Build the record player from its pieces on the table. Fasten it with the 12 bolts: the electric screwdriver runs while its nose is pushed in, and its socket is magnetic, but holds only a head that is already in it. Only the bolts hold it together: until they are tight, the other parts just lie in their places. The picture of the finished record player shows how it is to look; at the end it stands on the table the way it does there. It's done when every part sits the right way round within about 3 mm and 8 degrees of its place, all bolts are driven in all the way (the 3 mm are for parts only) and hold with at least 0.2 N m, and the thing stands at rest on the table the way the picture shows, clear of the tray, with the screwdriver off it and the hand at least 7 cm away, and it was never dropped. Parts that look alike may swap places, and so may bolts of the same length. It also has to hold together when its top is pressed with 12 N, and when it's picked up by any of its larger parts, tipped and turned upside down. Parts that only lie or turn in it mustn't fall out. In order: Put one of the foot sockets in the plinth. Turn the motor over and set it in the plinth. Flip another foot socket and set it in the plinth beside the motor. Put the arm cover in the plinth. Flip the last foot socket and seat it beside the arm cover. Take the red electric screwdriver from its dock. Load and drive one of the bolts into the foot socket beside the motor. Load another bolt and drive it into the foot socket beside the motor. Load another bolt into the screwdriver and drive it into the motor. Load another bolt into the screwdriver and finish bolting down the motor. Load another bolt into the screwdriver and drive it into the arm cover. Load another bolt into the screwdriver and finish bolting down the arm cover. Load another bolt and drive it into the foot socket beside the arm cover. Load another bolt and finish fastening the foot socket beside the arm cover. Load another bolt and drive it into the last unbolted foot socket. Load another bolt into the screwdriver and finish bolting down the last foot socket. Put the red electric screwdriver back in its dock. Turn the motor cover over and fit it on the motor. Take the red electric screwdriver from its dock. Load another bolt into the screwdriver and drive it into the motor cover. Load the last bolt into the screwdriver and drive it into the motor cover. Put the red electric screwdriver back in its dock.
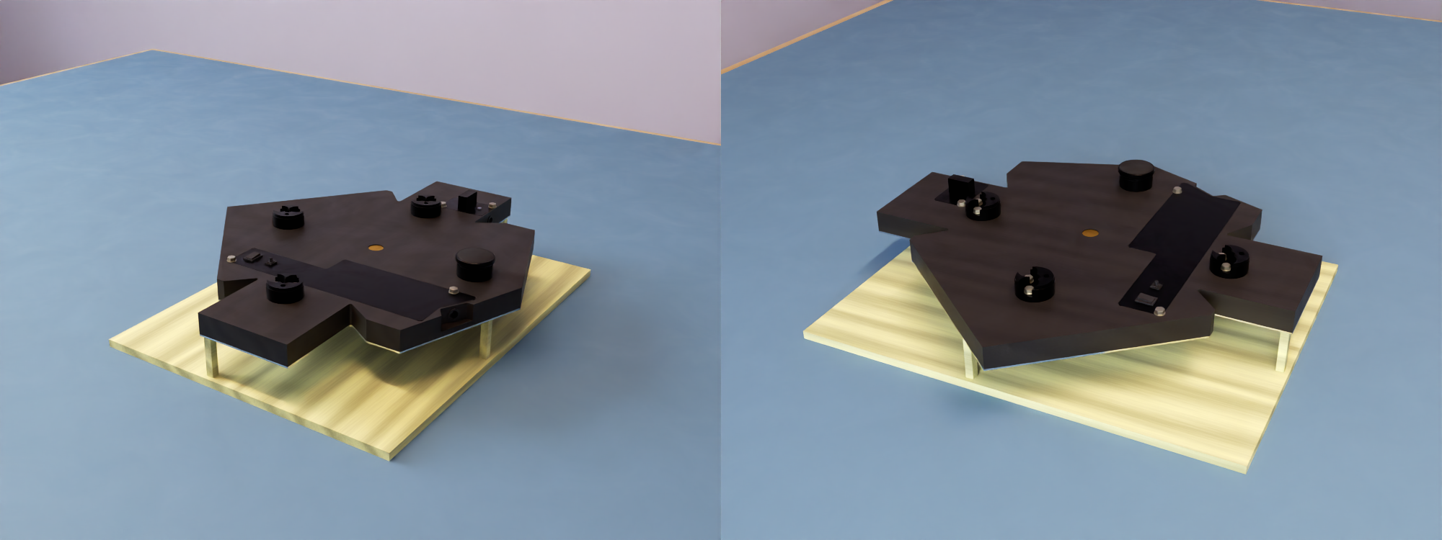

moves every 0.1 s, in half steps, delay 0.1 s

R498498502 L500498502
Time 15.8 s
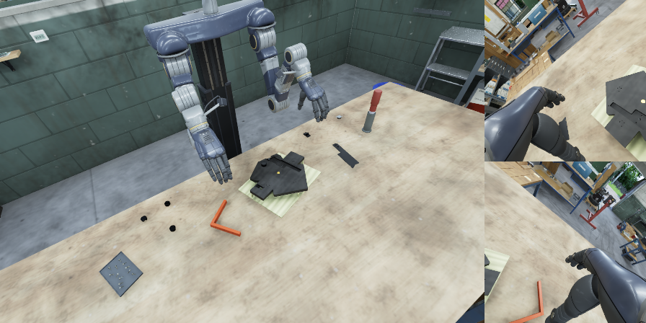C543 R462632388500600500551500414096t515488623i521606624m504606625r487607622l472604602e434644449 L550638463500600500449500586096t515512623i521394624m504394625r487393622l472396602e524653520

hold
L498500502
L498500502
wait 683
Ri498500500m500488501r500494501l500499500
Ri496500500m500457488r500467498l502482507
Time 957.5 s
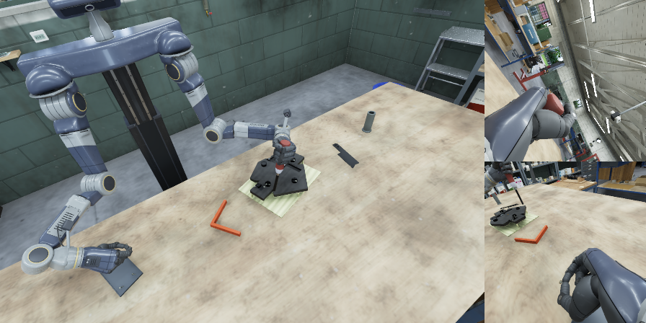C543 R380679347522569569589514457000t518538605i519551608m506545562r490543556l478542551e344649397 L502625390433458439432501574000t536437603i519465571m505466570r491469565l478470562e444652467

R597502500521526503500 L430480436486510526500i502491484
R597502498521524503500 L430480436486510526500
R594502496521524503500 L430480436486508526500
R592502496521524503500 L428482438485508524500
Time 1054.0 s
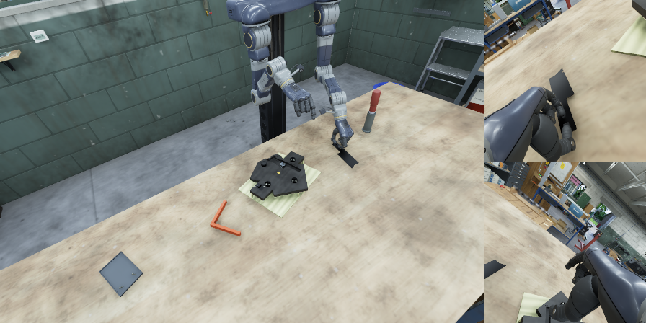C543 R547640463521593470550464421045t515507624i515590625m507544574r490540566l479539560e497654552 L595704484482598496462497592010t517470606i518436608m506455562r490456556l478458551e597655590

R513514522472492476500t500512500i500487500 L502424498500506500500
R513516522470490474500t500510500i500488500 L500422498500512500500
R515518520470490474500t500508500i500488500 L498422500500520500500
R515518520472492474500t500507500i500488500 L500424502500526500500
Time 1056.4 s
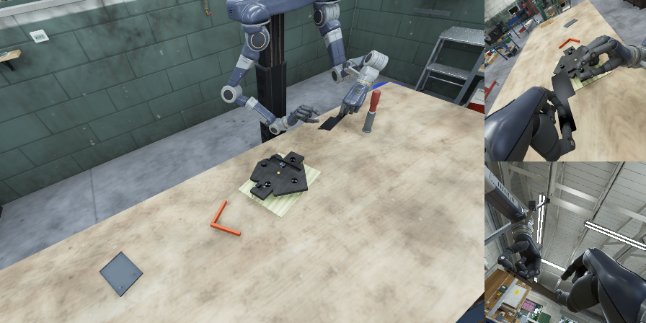C543 R563655479578500437500400500010t515529624i515564626m506544574r490540566l479539559e464644541 L594656482489598513564497577010t517470606i518436608m506455562r490456556l478458551e613643560

R500500500500500498500
hold
hold
Lt501494497
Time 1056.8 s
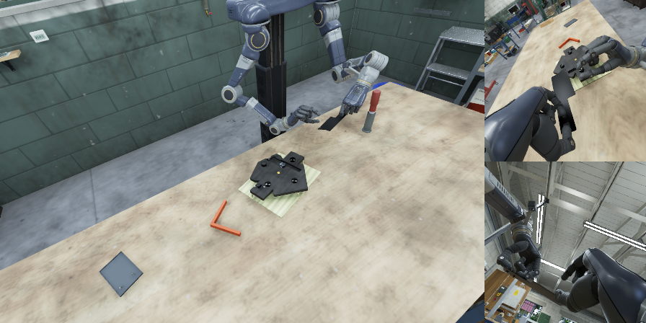C543 R563655478578500437499400500010t515529624i515564626m506544574r490540566l479539559e465645541 L594657482489598513564497577010t517470606i518436608m506455562r490456556l478458551e613643560

hold
hold
hold
hold
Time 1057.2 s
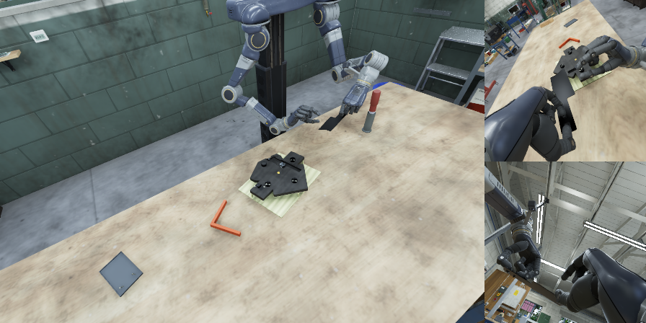C543 R563655478578500437499400500010t515529624i515564626m506544574r490540566l479539559e465645541 L594657482489598513564497577010t517470606i518436608m506455562r490456556l478458551e613643560

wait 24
R502500502
R508502501500502498500
R518506497501506496500
R525510492501508496500
R529510490501506496500
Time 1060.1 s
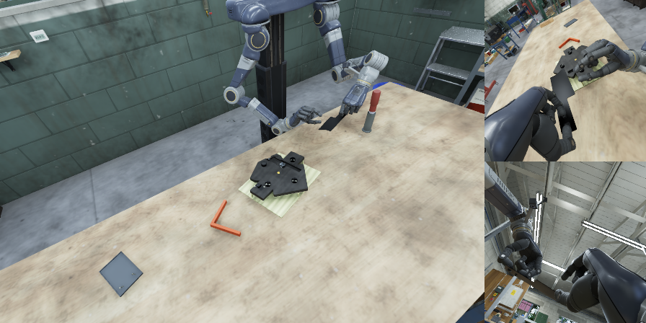C543 R566656477575498434497400499010t515529624i515564626m506544574r490540566l479539559e470648542 L594657482489598513564497577010t517470606i518436608m506455562r490456556l478458551e613643560

R527506488501504496500
R522502487
R518498487500502500500
R515496490
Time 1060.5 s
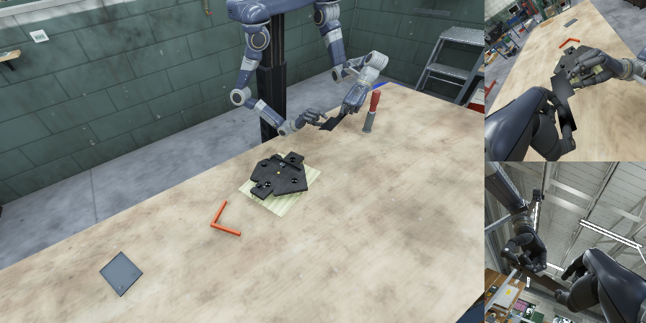C543 R571657474574497433495400499010t515529624i515564626m506544574r490540566l479539559e477651542 L594657482489598513564497577010t517470606i518436608m506455562r490456556l478458551e613643560

R509498493
R506498497
hold
hold
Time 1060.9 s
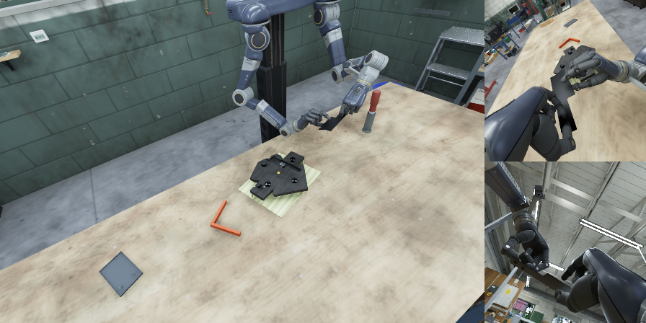C543 R573657472574497432495400499010t515529624i515564626m506544574r490540566l479539559e479651542 L594657482489598513564497577010t517470606i518436608m506455562r490456556l478458551e613643560

hold
hold
R500500502
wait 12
Li501509495
hold
hold
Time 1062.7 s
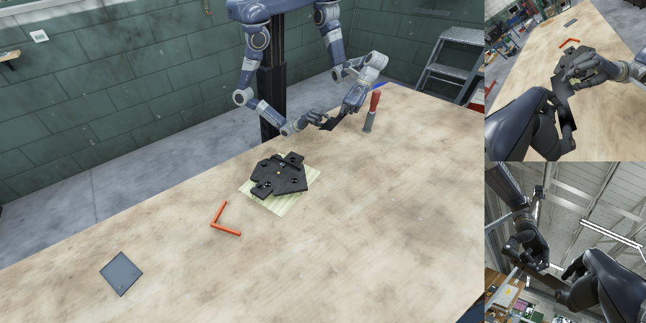C543 R573657472574497432495400499010t515529624i515564626m506544574r490540566l479539559e479651542 L594657482489598513564497577010t517470606i518436608m506455562r490456556l478458551e613643560

Li502509496
Lt501494497
hold
hold
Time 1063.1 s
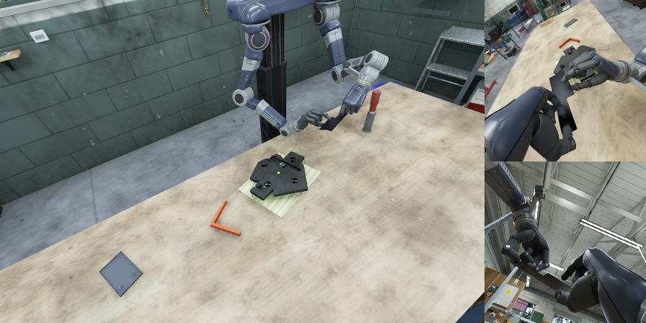C543 R573657472574497432495400499010t515529624i515564626m506544574r490540566l479539559e479651542 L594657482489598513564497577010t518470606i518437608m506455562r490456556l478458551e613643560

hold
hold
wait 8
Rt500505500i501495500
hold
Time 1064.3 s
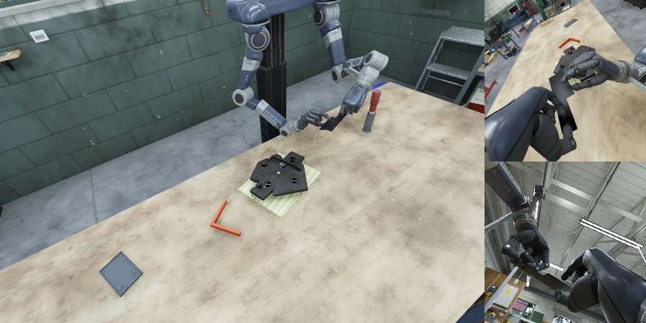C543 R573657472574497432495400499009t515530624i515563626m506544574r490540566l479539559e479651542 L594657482489598513564497577010t518470606i518437608m506455562r490456556l478458551e613643560

Rt500505500i501494500
Rt500505500i500494500
Rt500504500i500495500
Rt499504500i500494500
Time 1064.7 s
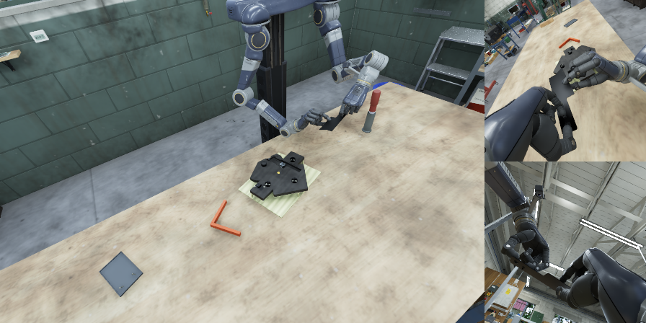C543 R573657472574497432495400499000t515536624i516556626m506544574r490540566l479539559e479651542 L594657482489598513564497577010t518470606i518437608m506455562r490456556l478458551e613643560

Rt500505500i501495500
Rt500505500 Li501509495
Rt500505500
Rt500504498i501493498
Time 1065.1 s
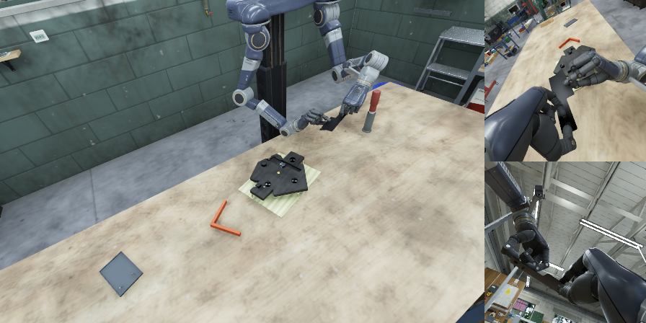C543 R573657472574497432495400499000t515540625i517553626m506544574r490540566l479539559e479651542 L594657482489598514564497577010t518470606i518437608m506455562r490456556l478458551e613643560

Rt501509496i502488495m500500497r500500498l500501498
Rt502513494i503483493r500500497l501500497
Rm500500497 Lt500494497
Rt501514495i500486494m500500497r500500497l501500497
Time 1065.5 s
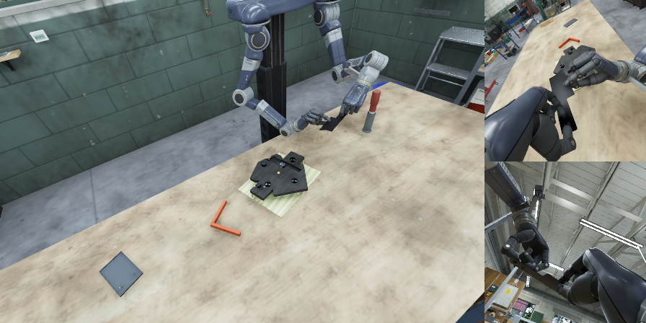C543 R573657472573497432495400499000t516539624i525550625m506544571r490540563l479539557e479651542 L594657482489598514564496577010t518471607i518437608m506455562r490456556l478458551e613643560

Ri495486494m500500497r500500497
Rm500500497l500500498
Rt503514495i499486494m500500497r500500497l500500498
Rt503514495i497486494m500500497l500500498
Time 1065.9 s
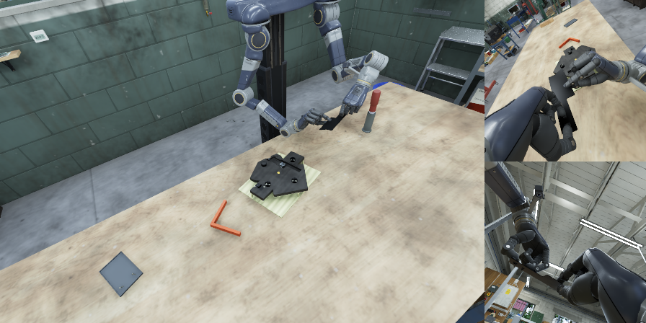C543 R573657472574497432495400498000t515540624i522550626m506544568r491540560l479539554e479651542 L594657482489598513564497577010t518471607i518437608m506455562r490456556l478458551e613643560

Rt504515495m500500497r500501497l500501498
Ri502487495m500500497l500501498
Rm500500497
Rm500501498r499501499l500501499
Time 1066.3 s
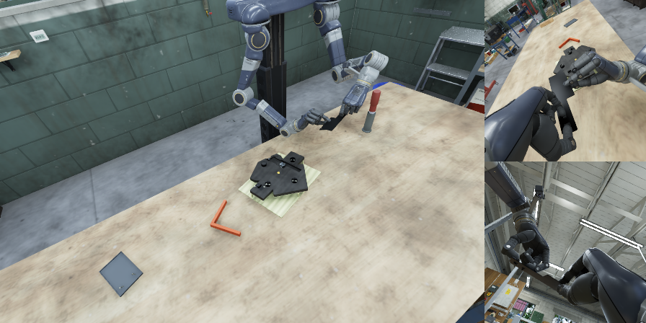C543 R573657472574497432495400499000t516540624i519550626m506544564r491541557l479540552e479651542 L594657482489598514564496577010t518471607i518437608m506455562r490456556l478458551e613643560

Rr499501499
Ri500486494l500501499
Rr500501499l500501499
Li501508496
Ri502487495r500501499
hold
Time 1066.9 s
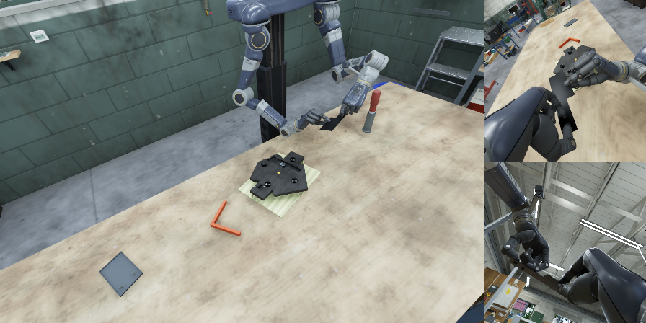C543 R573657472574497432495400499000t516540624i517550625m506545563r490542556l478542551e479651542 L594657482489598514564497577010t518471607i518437608m506455562r490456556l478458551e613643560

hold
Lt499493497
hold
hold
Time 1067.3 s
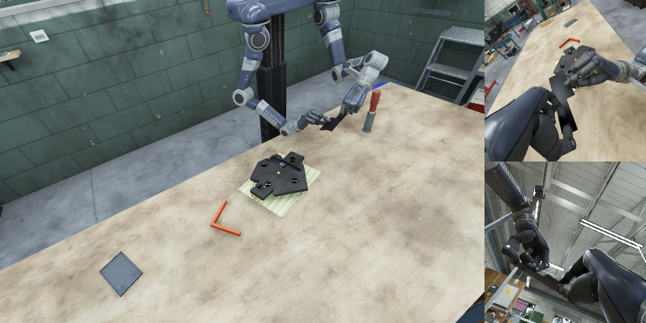C543 R573657472574497432495400499000t516540624i517550625m506545563r490543556l478542551e479651542 L594657482489598513564497577010t518471607i518437608m506455562r490456556l478458551e613643560

Li502509496
hold
Ri502488495
hold
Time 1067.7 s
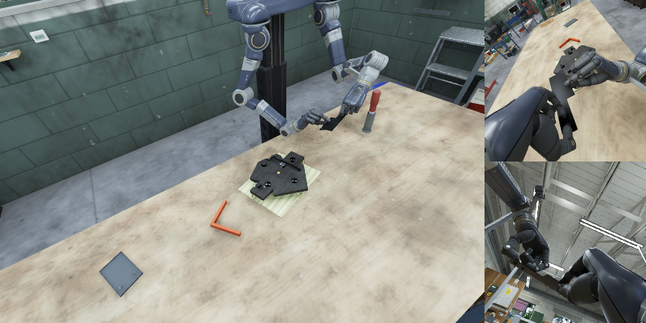C543 R573657472574497432495400499000t516540624i517550625m506545563r490543556l478542551e479651542 L594657482489598513564497577010t518471607i518437608m506455562r490456556l478458551e613643560

hold
hold
Rt503514494 Li501508496
hold
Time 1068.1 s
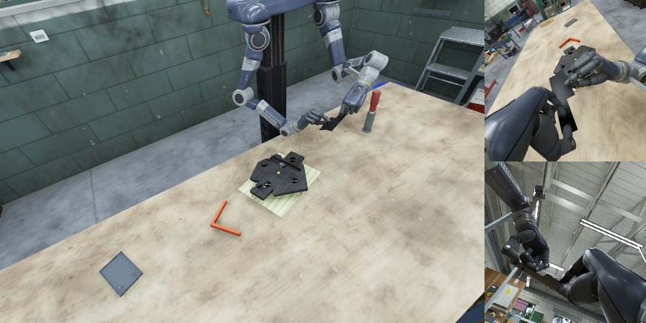C543 R573657472574497432495400499000t516540624i517551625m506545563r490543556l478542551e479651542 L594657482489598513564497577010t517471607i518437608m506455562r490456556l478458551e613643560

hold
Lt500497498i501504498
Lt501500500i501500500
Lt500502500i500498500
